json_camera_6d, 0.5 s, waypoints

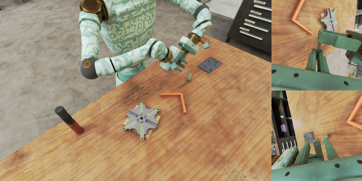R 244 -128 734, 78 26 57, -50 81 30, 37. L 232 -158 773, -50 81 31, -78 -25 -57, 6. Base. Camera 712, -7 -61 -79
{"right": {"position": [0.244, -0.128, 0.734], "rotation": [0.386, 0.521, -0.762, -0.496, 0.813, 0.304], "gripper": 0.037}, "left": {"position": [0.232, -0.158, 0.773], "rotation": [0.385, 0.530, -0.756, -0.778, -0.255, -0.575], "gripper": 0.006}, "base": [0.000, 0.000, 0.000]}

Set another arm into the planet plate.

{"right": {"position": [0.246, -0.127, 0.736], "rotation": [0.389, 0.525, -0.757, -0.498, 0.811, 0.307], "gripper": 0.000}, "left": {"position": [0.232, -0.158, 0.772], "rotation": [0.384, 0.532, -0.754, -0.781, -0.248, -0.573], "gripper": 0.000}, "base": [0.000, 0.001, 0.000]}
